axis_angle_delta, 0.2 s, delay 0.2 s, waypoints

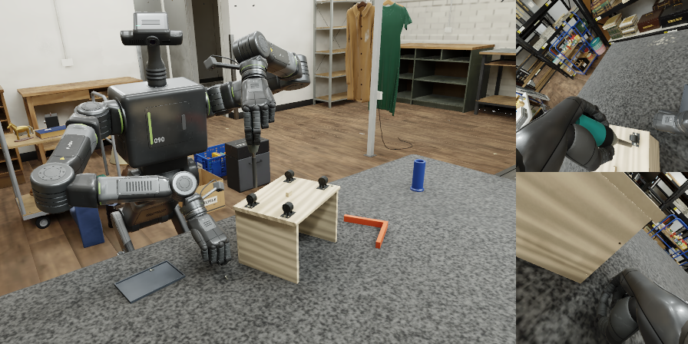R 521 -82 12, -1 0 -100, 99 14 -1, 0, tips 18 40 106, 19 52 108, 6 44 66, -10 42 59, -22 41 54. L 558 21 340, -1 2 -100, -86 50 1, 28, tips 15 -20 124, 23 -63 125, 6 -63 125, -10 -43 57, -22 -42 51. Base. Camera 1324 -484 600, -78 52 -35, 57 82 -4

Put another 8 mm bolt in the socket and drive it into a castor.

right position: 0.0 0.0 3.3; rotation: 0.27 0.59 -0.76 21.4; thumb: 0.1 0.3 -0.1; index: 0.0 -0.4 -0.2; middle: 0.0 0.0 0.0; ring: 0.0 0.0 0.0; little: 0.1 0.0 0.0
left position: -1.3 -3.0 2.4; rotation: -0.01 -0.01 -1.00 16.6; gripper: 1.3; thumb: 0.0 -2.5 -0.7; index: -0.2 1.2 -0.4; middle: -0.1 1.1 -0.5; ring: 0.0 0.0 -0.1; little: 0.1 0.1 0.1
base: 0.0 0.0 0.0
